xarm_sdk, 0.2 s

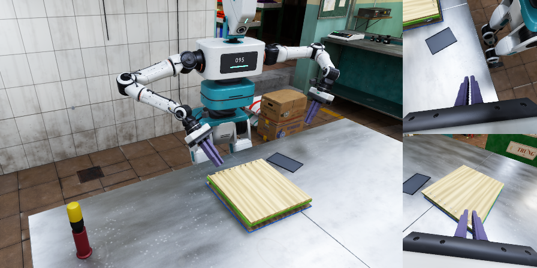R 481 -256 862, 59 40 -70, 55 -83 0, 12. L 331 333 888, 0 -34 -94, -100 0 0, 6. Base. Camera 1407 -735 1555, -81 35 -47, 39 92 2
right.set_servo_cartesian([481.3, -256.2, 861.7, -179.7, -45.5, 33.2])
right.set_gripper_position(81)
left.set_servo_cartesian([330.5, 333.0, 888.4, -179.9, -20.0, -89.9])
left.set_gripper_position(38)
base.move(0.0, 0.0, 0.0)

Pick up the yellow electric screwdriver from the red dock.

right.set_servo_cartesian([481.0, -257.9, 861.7, -179.7, -45.5, 33.2])
left.set_servo_cartesian([332.3, 331.2, 888.4, -179.9, -20.0, -90.2])
left.set_gripper_position(52)
base.move(0.0, 0.0, -0.4)
